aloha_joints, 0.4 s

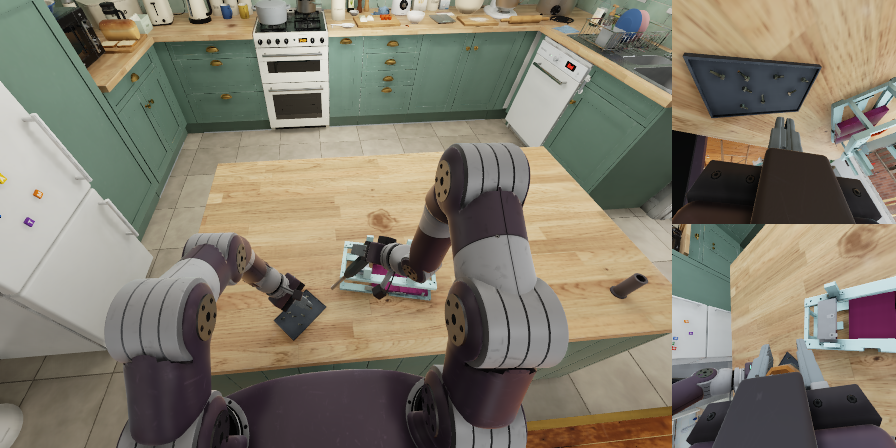R joints 5 23 30 123 -40 -46 46, 466 -119 260, 63 41 -66, 2 -86 -51, 35. L joints -3 44 65 52 60 38 -9, 416 51 60, -7 -53 -84, 69 -64 35, 2. Torso joints 801. Base. Camera 21 -7 913, 64 -6 -76, -9 -100 0
[-0.051, 0.763, 1.138, 0.912, 1.048, 0.660, -0.162, 0.02, 0.082, 0.409, 0.530, 2.139, -0.695, -0.805, 0.805, 0.38, 0.801, 0.000, 0.000, 0.000]

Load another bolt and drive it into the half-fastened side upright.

[-0.064, 0.915, 1.052, 0.912, 1.298, 0.717, 0.253, 0.00, 0.063, 0.598, 0.608, 2.075, -0.596, -0.988, 0.710, 0.27, 0.804, 0.000, 0.000, 0.000]
